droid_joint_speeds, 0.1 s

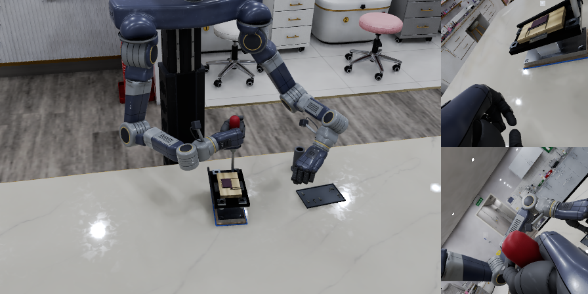R joints 39 11 -58 91 105 -84 4, 293 67 250, -78 62 7, 63 77 9, 0, tips 35 63 103, 19 35 71, 5 36 68, -9 32 63, -22 31 60. L joints 60 37 -61 81 71 -80 -65, 485 222 77, 4 -10 -99, -40 91 -10, 0, tips 17 -37 106, 19 -58 108, 6 -44 74, -10 -40 65, -21 -39 59. Torso joints 591. Base. Camera 1620 -558 1149, -76 32 -57, 38 93 2

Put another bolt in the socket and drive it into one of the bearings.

[0.00, 0.00, 0.00, 0.01, 0.00, 0.00, 0.00, 1.00, 0.000, 0.000, 0.000, 0.000, 0.000, 0.000, 0.000, 0.000, 0.000, 0.000, 0.000, 0.000, 0.000, 0.000, 0.000, -0.22, 0.20, 0.07, -0.62, -0.04, 0.17, -0.28, 1.00, 0.000, 0.000, 0.000, 0.000, 0.000, 0.000, 0.000, 0.000, 0.000, 0.000, 0.000, 0.000, 0.000, 0.000, 0.000, 0.000, 0.000, 0.000, 0.00]
